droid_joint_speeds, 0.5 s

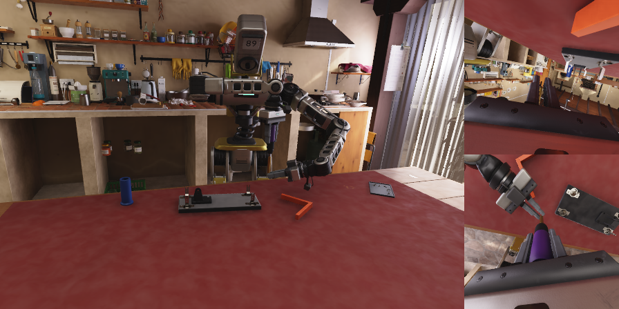R joints 99 1 -89 87 -81 91 46, 382 80 1003, 0 0 -100, 65 -76 0, 30. L joints 50 45 -76 80 142 -69 75, 386 91 851, -33 -89 -31, 94 -34 0, 9. Torso joints 404. Base. Camera 1499 -140 1274, -96 6 -29, 5 100 3

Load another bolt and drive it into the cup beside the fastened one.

[0.00, 0.00, 0.00, 0.00, 0.00, 0.00, 0.00, 1.00, 0.00, 0.00, 0.00, 0.00, 0.00, 0.00, 0.00, 0.94, 0.000, 0.000, 0.000, 0.000]
